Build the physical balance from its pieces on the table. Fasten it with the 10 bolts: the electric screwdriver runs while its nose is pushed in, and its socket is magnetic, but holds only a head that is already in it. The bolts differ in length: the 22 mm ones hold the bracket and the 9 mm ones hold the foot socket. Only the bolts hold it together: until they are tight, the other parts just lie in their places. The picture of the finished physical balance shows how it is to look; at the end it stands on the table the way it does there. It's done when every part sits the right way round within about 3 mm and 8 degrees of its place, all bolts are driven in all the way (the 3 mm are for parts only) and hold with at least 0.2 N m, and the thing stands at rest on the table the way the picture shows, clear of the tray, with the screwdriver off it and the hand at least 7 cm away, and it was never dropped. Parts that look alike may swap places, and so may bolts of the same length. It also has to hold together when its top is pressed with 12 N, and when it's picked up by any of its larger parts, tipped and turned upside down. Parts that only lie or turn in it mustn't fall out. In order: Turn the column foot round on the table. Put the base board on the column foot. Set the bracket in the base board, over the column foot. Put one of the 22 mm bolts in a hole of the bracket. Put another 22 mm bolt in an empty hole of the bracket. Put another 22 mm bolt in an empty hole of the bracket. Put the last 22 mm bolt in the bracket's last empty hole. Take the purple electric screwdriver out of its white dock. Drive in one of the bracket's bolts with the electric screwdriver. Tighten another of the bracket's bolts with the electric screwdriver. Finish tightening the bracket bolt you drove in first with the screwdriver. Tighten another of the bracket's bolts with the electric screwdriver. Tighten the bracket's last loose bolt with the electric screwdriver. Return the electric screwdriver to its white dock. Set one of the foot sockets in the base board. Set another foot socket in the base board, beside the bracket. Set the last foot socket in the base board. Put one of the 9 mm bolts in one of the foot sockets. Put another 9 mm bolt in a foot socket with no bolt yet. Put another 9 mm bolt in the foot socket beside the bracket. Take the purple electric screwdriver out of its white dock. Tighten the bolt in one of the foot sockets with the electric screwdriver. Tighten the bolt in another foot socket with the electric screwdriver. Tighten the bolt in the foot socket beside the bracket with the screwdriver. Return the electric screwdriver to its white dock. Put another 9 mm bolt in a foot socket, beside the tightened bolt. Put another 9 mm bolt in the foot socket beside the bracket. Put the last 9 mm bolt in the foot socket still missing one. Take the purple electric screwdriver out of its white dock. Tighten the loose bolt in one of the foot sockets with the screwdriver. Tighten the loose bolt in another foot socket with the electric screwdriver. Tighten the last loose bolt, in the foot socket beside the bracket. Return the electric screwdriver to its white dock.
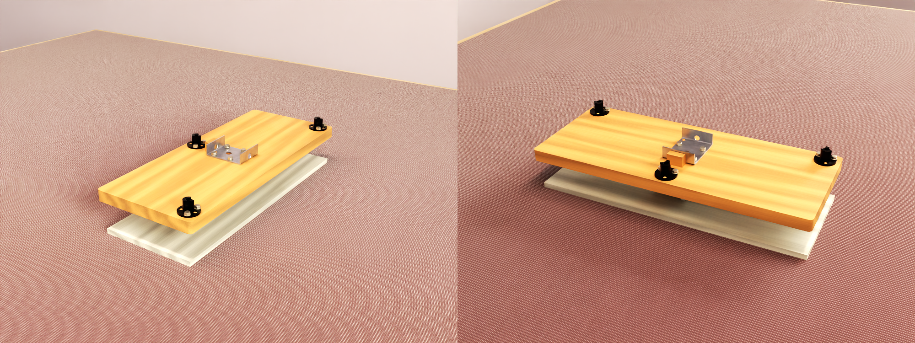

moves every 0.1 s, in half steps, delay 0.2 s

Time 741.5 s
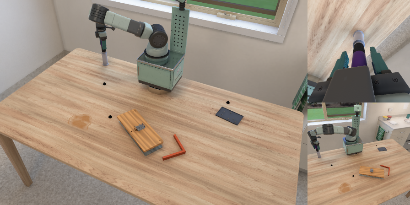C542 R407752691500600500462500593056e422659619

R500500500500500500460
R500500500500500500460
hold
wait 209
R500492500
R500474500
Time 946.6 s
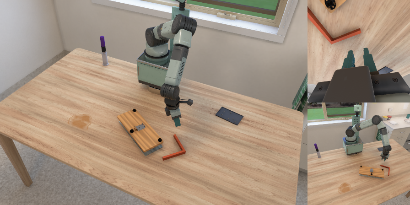C542 R536759504524597505480500598025e537645557

R589496557509484476500
R589500557509484476503
R588502558509484476500
R586504557509486476500e511508499
R587508555510486477497
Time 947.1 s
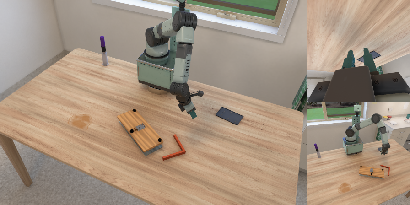C542 R559758519543589516466499594025e538642559

R589512557510484477500
R585514553510484477500
R585518556510486477500
R583524554512486478500
R585530553513486480500e529552483
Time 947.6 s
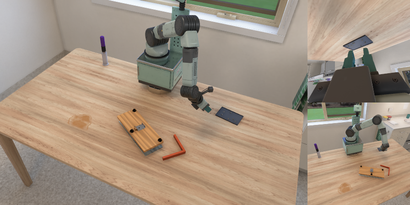C542 R582761533557576530453500588024e541646558

R580538552513486480500
R573548548512488481500
R561560540509490484500
R545564531507492490500
R525560517
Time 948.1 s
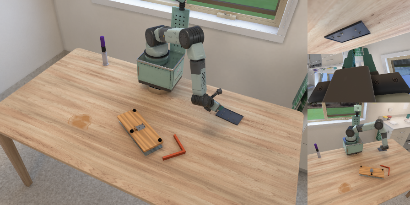C542 R603770547565561546443500582024e548661553

R510548507503498497500
R503526500e506526497
hold
hold
hold
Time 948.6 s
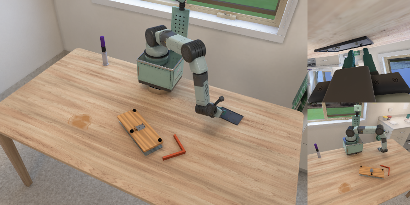C542 R609783552566556551439499579024e551676550

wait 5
R500502500500500500493
R500508500
R500516500
R500518500500500500494
R499518499
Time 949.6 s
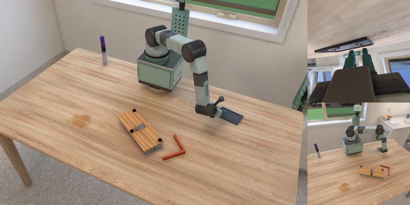C542 R609783552566556551439500579017e552676550

hold
hold
hold
R500500500500500500496
hold
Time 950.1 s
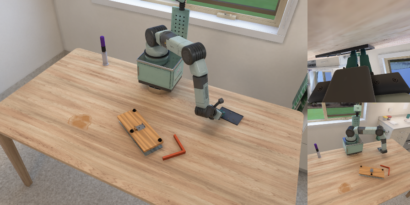C542 R609786551566556551439500579011e552679549

R500500500500500500497
hold
hold
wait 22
R500494500
R500480500
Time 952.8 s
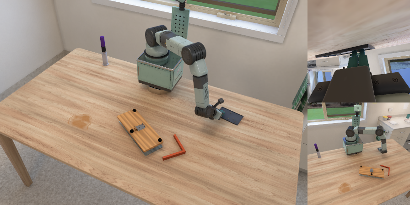C542 R609786551566556551439500579006e552679549

R496460496499500501500
R485438487495500506500
R469426477491500510500
R449426467488500516500e491410530
R433436458485502522500
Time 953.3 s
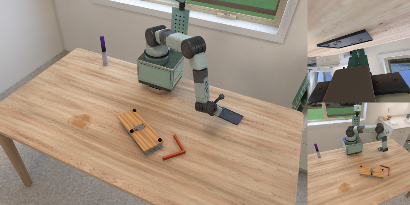C542 R607776549564559549439500580006e551671550

R423448451483502525500
R417460449481500526500
R413468445480500528500
R411474443479500529500
R410478442480502531500
